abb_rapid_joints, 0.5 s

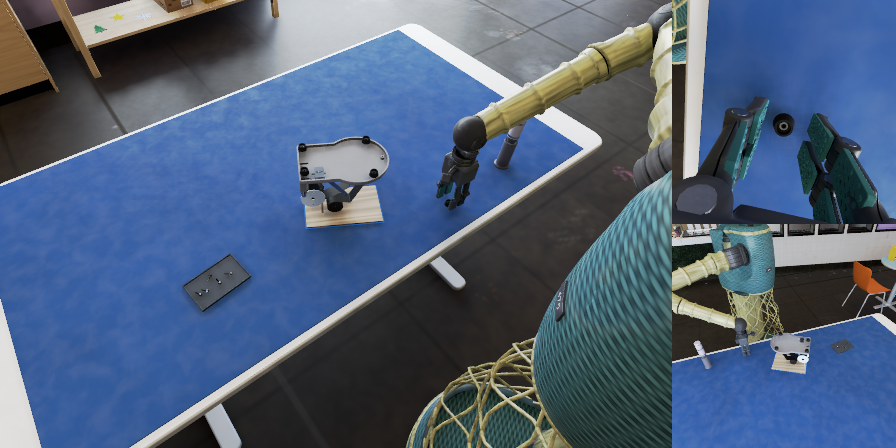R joints 106 95 40 129 -114 -65 -15, 406 -488 37, 0 1 -100, 82 -58 0, 42. Torso joints 729. Base. Camera 395 410 981, 23 -57 -79, -92 -38 0
MoveAbsJ [105.9,94.8,40.0,129.2,-114.2,-65.1,-14.6], vmax, fine, tool0;
g_MoveTo 41.7;
Set_torso [729.3];
Set_base [0.0,0.0,0.0];

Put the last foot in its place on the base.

MoveAbsJ [105.2,93.8,38.7,128.2,-115.1,-63.1,-14.0], vmax, fine, tool0;
Set_base [0.1,0.0,0.0];
